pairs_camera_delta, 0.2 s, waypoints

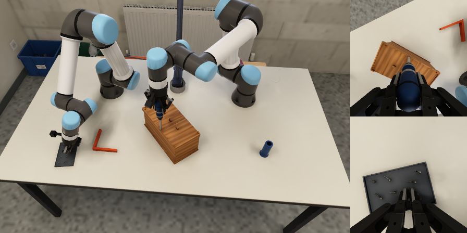R -559 167 1358, -34 55 76, 16 -76 63, 7. L -70 -41 1155, -1 63 77, -89 -35 28, 34. Camera 1197, 0 -63 -78

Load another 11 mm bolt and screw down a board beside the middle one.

R: position x=+0 y=+1 z=+1 rotation rx=+0.0 ry=-0.1 rz=+0.1 grip=-6 | L: position x=+0 y=-1 z=-1 rotation rx=+0.0 ry=-0.1 rz=+0.1 grip=-10
